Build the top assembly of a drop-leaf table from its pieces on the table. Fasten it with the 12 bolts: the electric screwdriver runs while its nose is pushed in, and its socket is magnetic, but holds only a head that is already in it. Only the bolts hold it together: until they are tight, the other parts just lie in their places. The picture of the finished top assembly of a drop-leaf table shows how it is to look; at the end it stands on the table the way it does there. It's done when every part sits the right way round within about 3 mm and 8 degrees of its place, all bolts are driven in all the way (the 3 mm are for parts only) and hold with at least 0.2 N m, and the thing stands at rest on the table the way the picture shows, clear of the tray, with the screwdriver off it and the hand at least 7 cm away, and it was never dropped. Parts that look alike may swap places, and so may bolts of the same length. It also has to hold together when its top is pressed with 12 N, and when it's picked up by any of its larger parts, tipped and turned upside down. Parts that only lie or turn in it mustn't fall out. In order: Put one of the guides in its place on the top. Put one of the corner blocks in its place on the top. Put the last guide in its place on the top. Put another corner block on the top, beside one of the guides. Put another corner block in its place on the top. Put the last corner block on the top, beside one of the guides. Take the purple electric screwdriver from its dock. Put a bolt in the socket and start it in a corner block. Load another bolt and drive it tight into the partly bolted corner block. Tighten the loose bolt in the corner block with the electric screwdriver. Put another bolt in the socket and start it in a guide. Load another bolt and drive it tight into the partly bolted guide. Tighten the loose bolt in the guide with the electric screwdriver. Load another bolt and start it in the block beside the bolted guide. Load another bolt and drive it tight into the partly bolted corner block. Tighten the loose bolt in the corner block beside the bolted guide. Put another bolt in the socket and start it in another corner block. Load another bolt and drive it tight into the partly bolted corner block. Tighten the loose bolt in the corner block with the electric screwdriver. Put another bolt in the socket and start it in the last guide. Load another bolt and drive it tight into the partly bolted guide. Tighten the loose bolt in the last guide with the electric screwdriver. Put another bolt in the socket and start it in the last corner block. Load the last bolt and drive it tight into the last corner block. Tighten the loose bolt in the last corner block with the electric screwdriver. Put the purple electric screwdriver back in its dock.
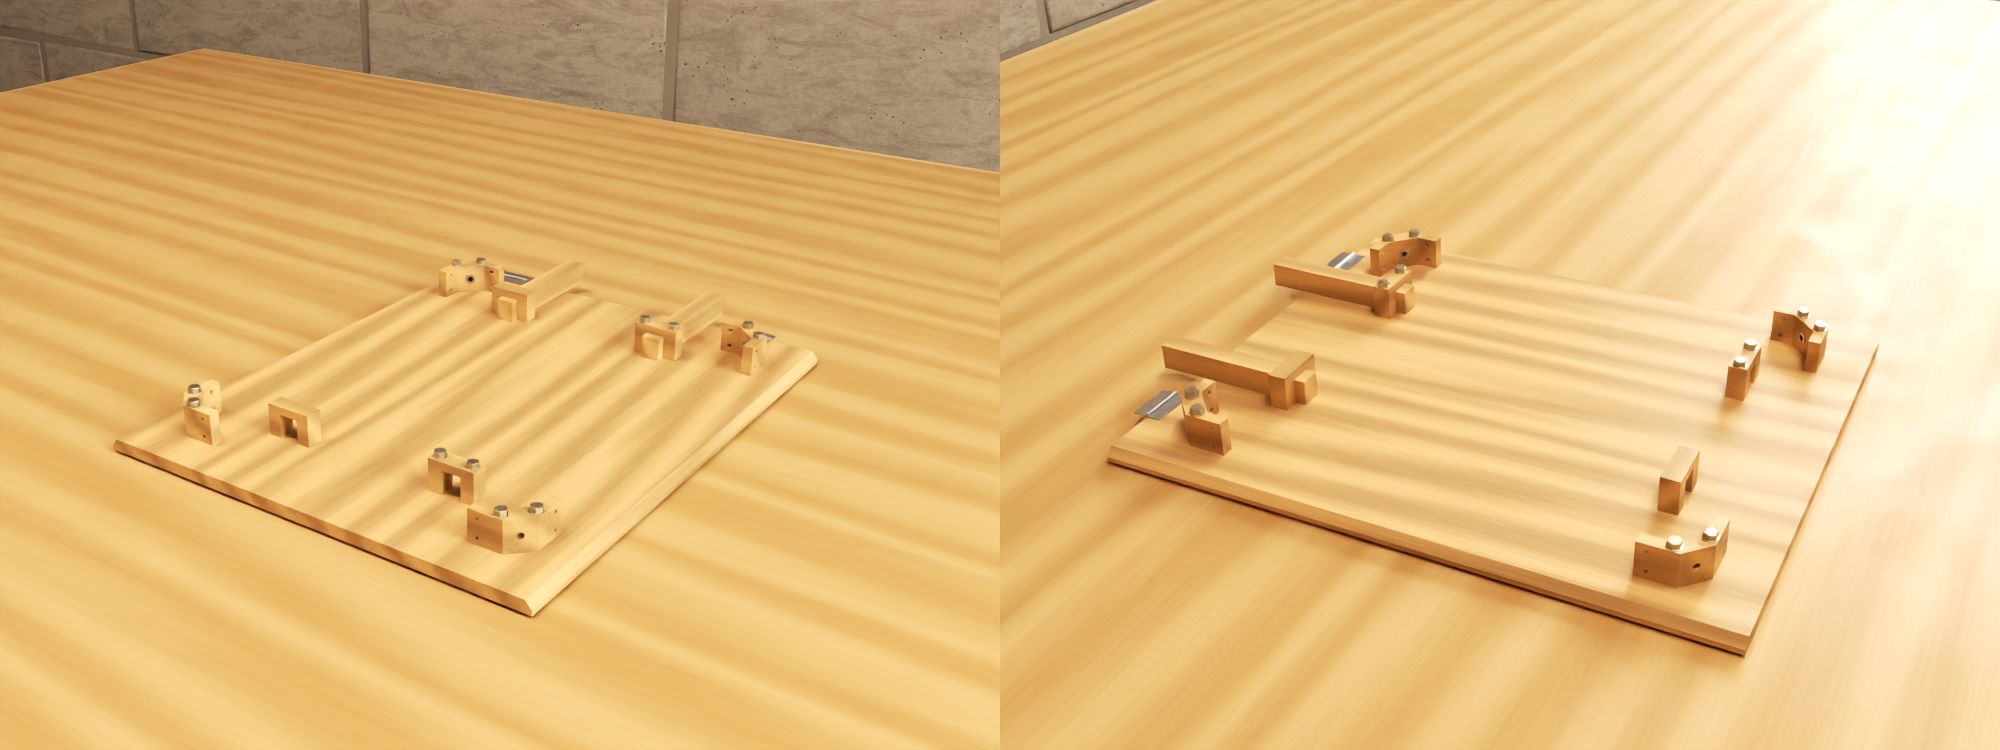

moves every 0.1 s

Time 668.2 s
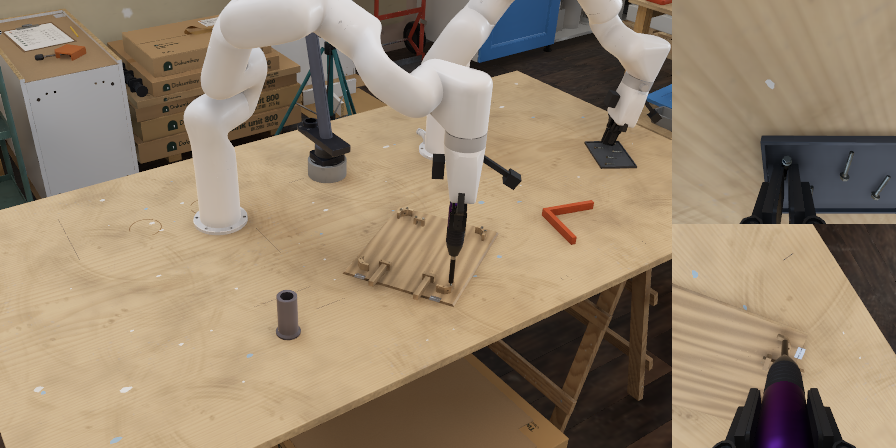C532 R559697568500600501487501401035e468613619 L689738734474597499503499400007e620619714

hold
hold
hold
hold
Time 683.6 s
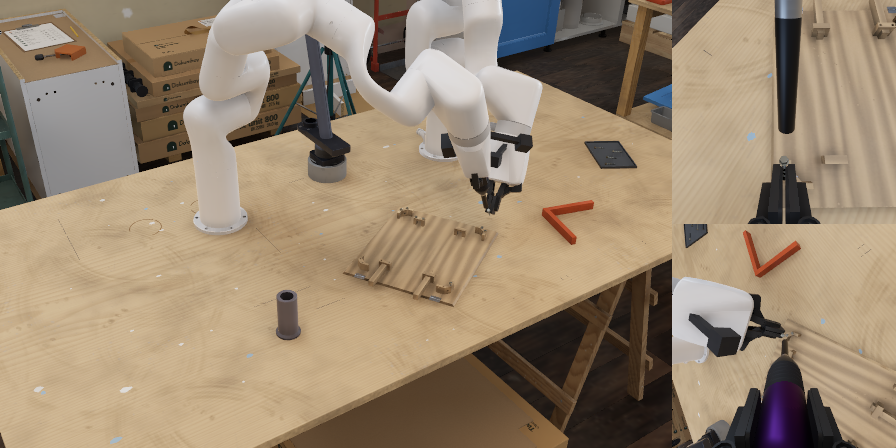C532 R571684591527582551495554416035e466614615 L586722618473582450412500547002e575603715

R504505507
hold
R500500499
hold
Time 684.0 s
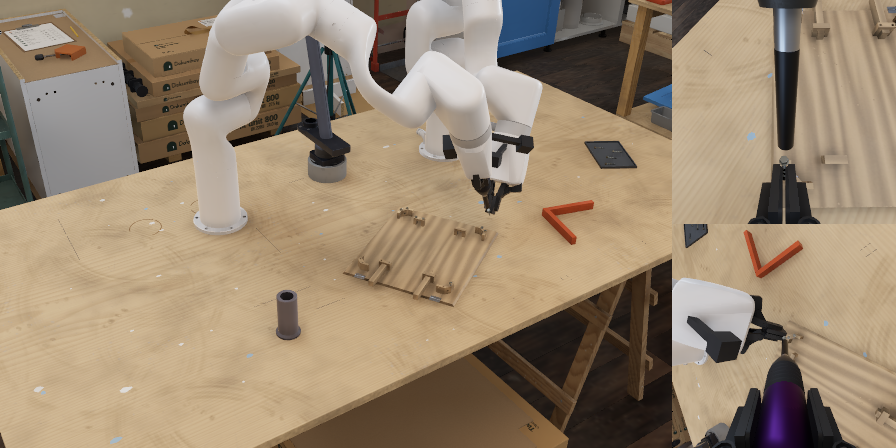C532 R572685592527582551495554416035e466614615 L586722618473582450412500547002e575603715

R500499500
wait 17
L499499499
L498497498
L497496497
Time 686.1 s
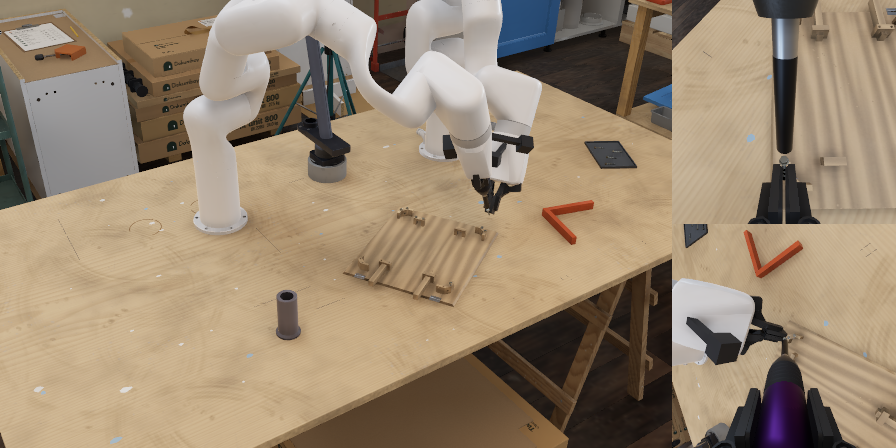C532 R572685592527582551495554416035e466614615 L586721618473582450412500547002e575602715

L498496497
L499496498
L500496498
hold
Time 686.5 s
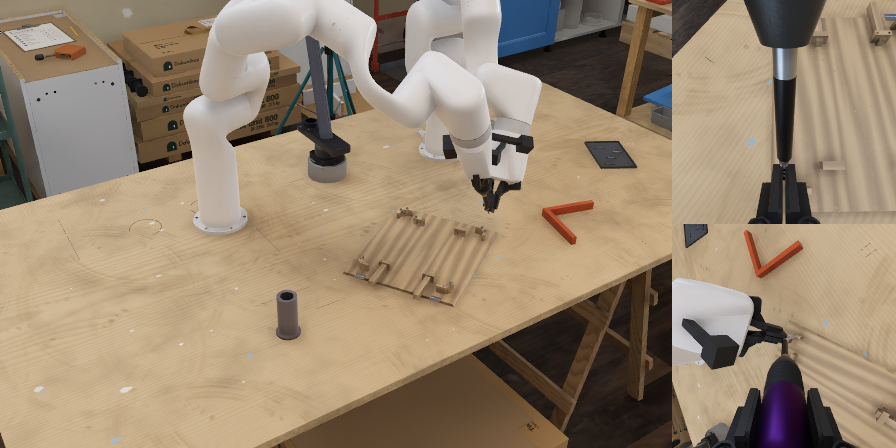C532 R572685592527582551495554416035e466614615 L585719617473582450412500547002e575602716

L499499499
L499499499
L499498499
hold
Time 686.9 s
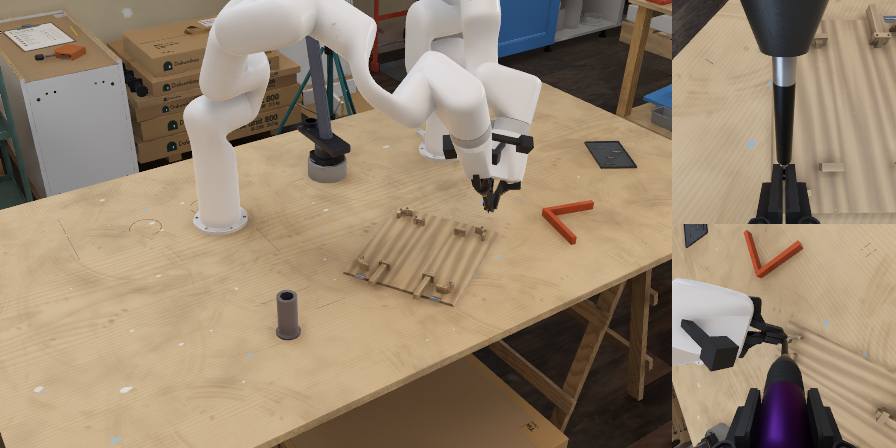C532 R572685592527582551495554416035e466614615 L585719616473582450412500547002e574602716

L500499500
L500499499
L500498499
L500498498
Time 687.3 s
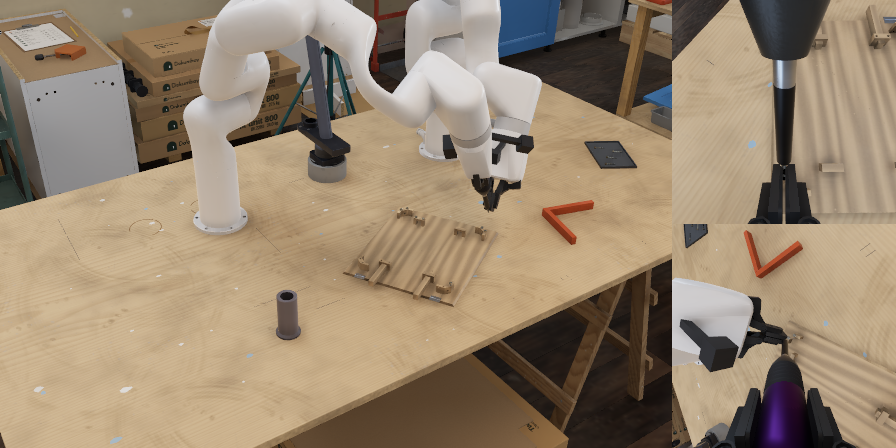C532 R572685592527582551495554416035e466614615 L585718616473582450412500547002e574602716

L500497498
hold
hold
hold
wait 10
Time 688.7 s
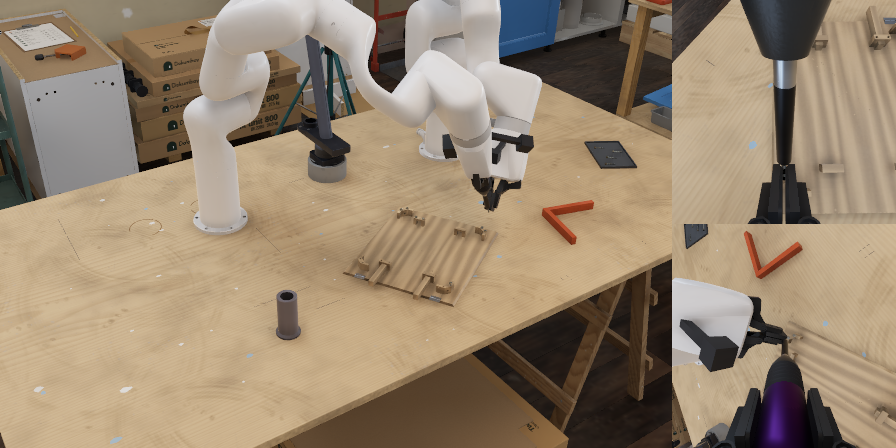C532 R572685592527582551495554416035e466614615 L585718616473582450412500547002e574602716

R500501501502504502500
R500501502504510506500
R500501502505516510500
R500501502506519513500
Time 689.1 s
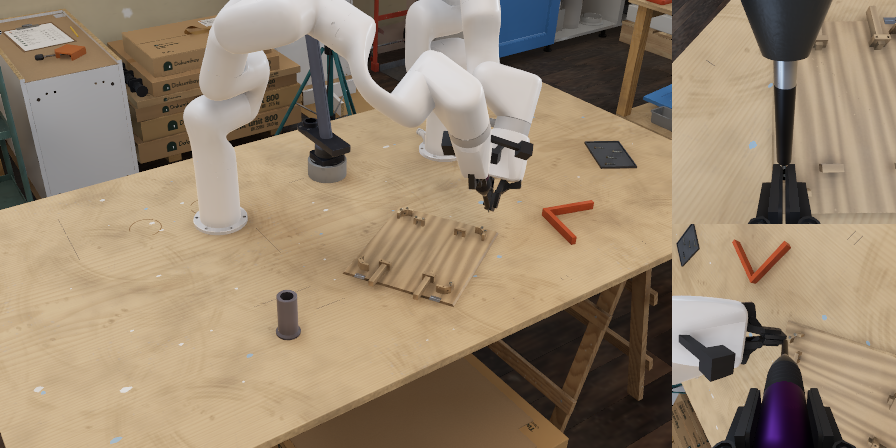C532 R572685592528582550476557421035e466614616 L585718616473582450412500547002e574602716

R500501501507521514500
R500500500508522514500
R500500501508522514500
R500500501507521514500
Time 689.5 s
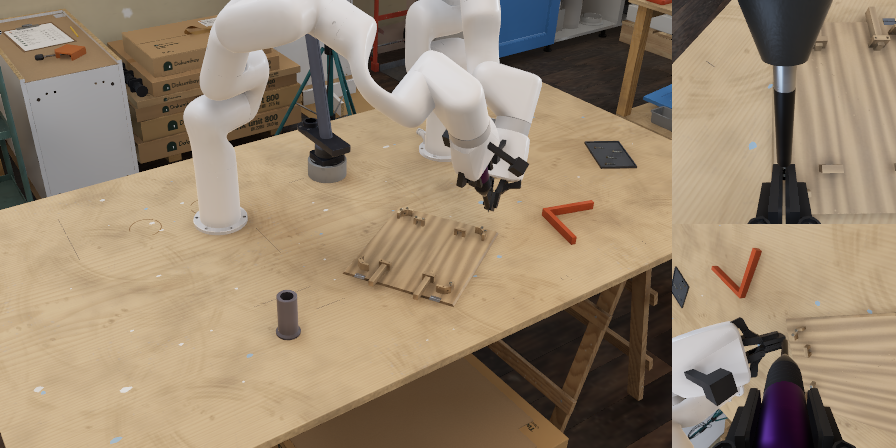C532 R572685592528582551443556440035e466614616 L585718616473582450412500548002e574602717

R500500501507521514500
R500500501508522514500
R499500501507521513500
R499500501507520513500
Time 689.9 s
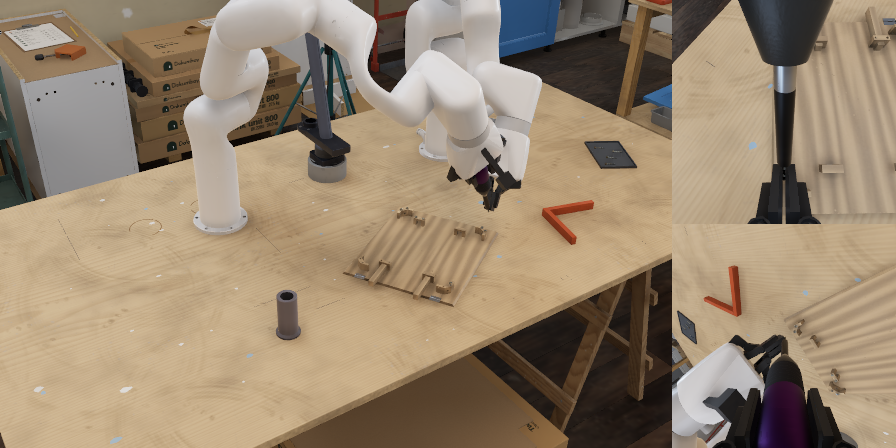C532 R572685592528582550419548468035e467613617 L585718616473582450412500548002e574602717

R500500501506518512500
R500500500506517511500
R500500500504509506500
R500500500500497499500
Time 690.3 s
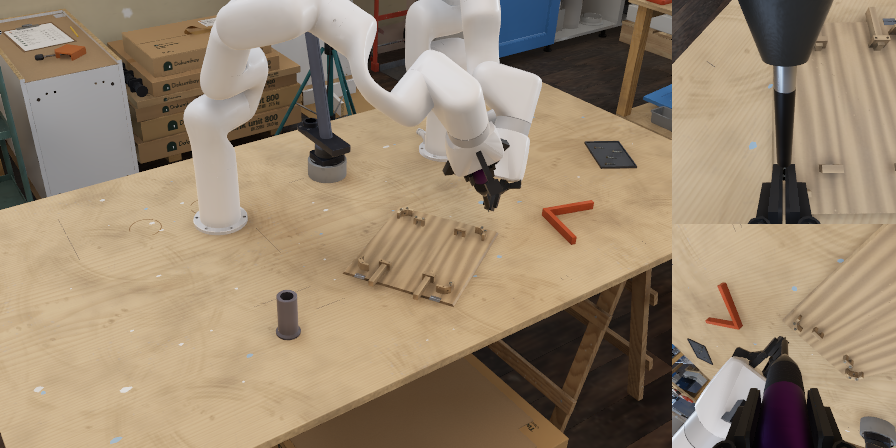C532 R572685592528582550409540486035e467613618 L585718616473582450412500547002e574602717

R500499501498493496500
hold
hold
R500500500501499500500
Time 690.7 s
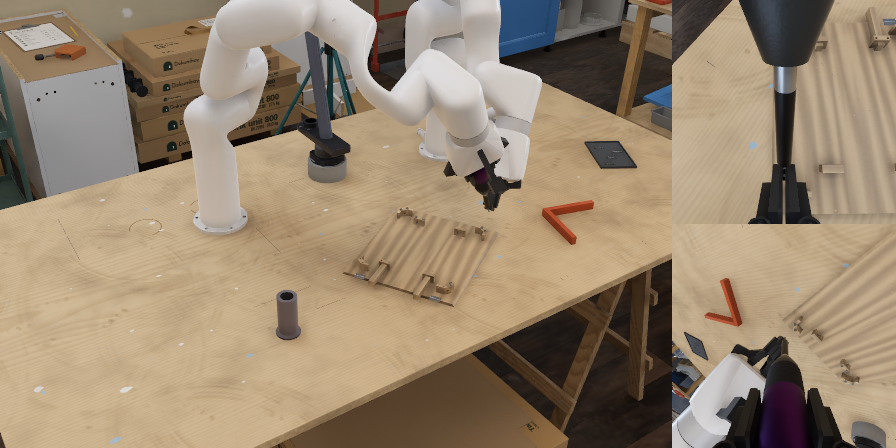C532 R572685592528582550411542481035e467613618 L585718616473582450412500547002e574602717

hold
hold
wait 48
L500500500500500500514
L500500500500500500506
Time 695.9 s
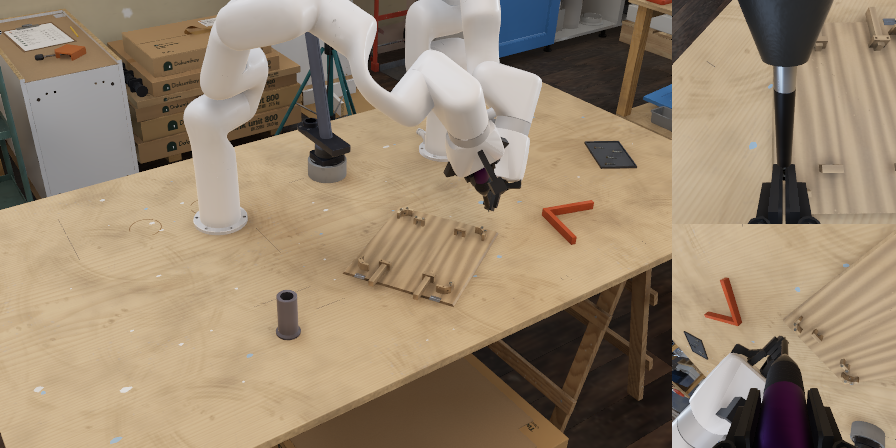C532 R572685592528582550412543481035e467613618 L585718616473582450412500548002e574602717

hold
hold
hold
R499495497 L501498502
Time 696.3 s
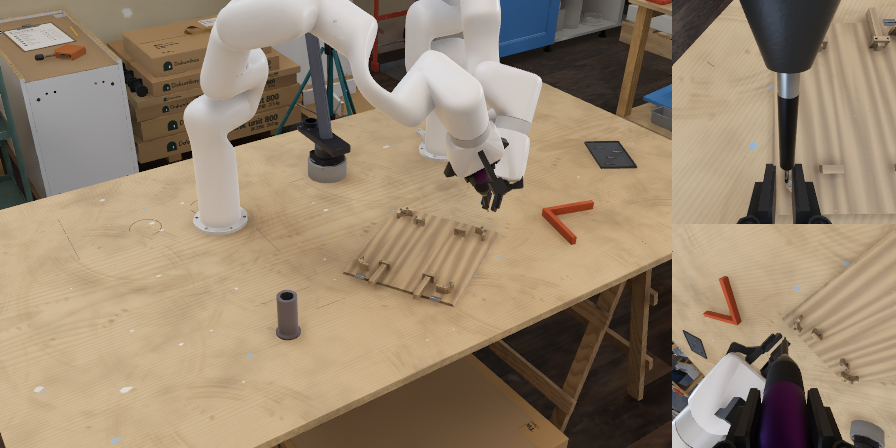C532 R572685592528582551411542480035e467613617 L585718616473582450412500547012e574602717

R498491495 L503493505
R494489488497500501500 L512489509500501498500
R490490481493500504500 L525490512501503496500
R487494477489500506500 L538495513502506493500
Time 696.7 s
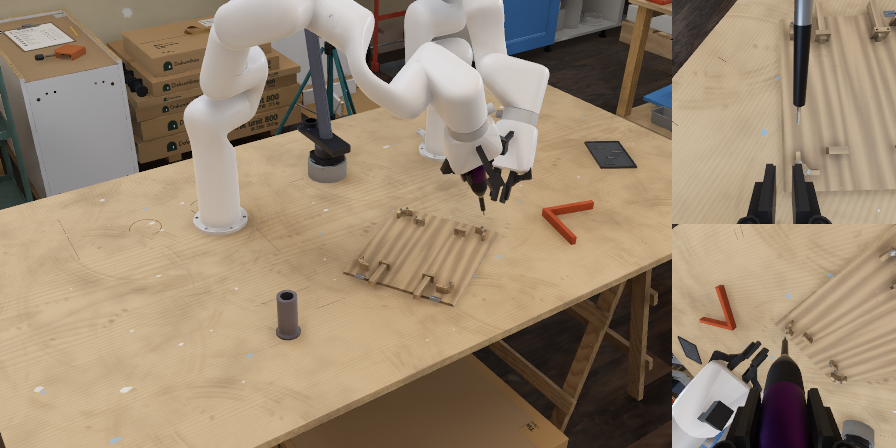C532 R569682586525586545410538478035e466613617 L592714619475584451413503550012e572602721

R485497478486500507500 L548501513503508490497
R484502478485500508500 L551504514504510489500
R484502476484500508500 L551504518505510489500
R484503476484500509500 L549502522505510489500
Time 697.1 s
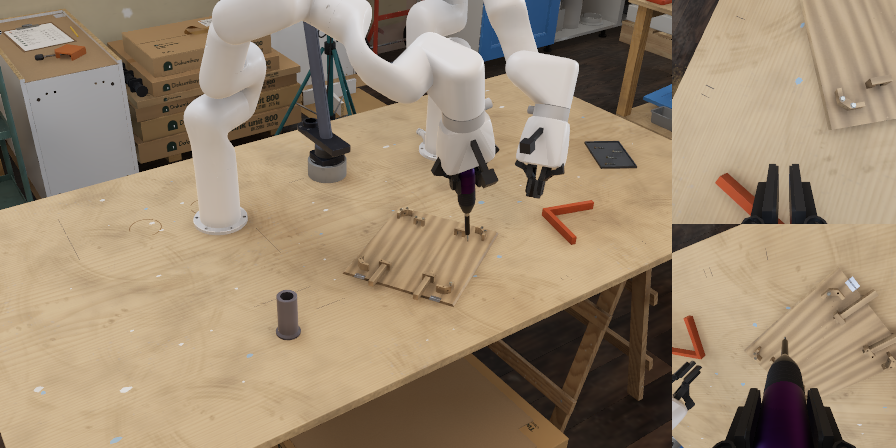C532 R563682577514596525407521471035e465612620 L613715626482589459422513562008e575602720

R485503477484500508500 L546502525505510489500
R485507478485500508500 L546502527505510489500
R485510479486500507500 L543503529505510489500
R488512484489500506500 L541502531505510489500
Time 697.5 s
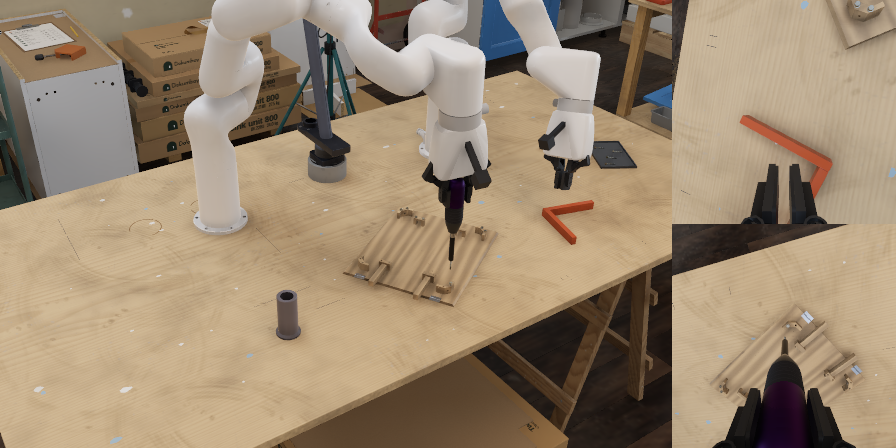C532 R556686568503600505405505469035e465611622 L631716637491594467435520573008e578602720

R493513492493500504500 L541501535506510490500
R497510498 L540499537506511490500
L539499538506511491500
L540500540507511491500
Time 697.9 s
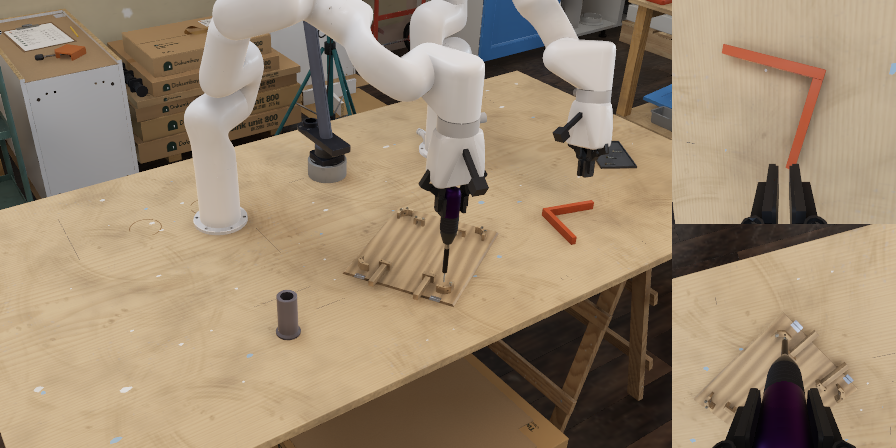C532 R555689567501600501405501469035e465611622 L648716652500597475451521584008e579602722

L539501538507510491500
L536503537507510491500
L536504541507511491500
L532505542508511492500
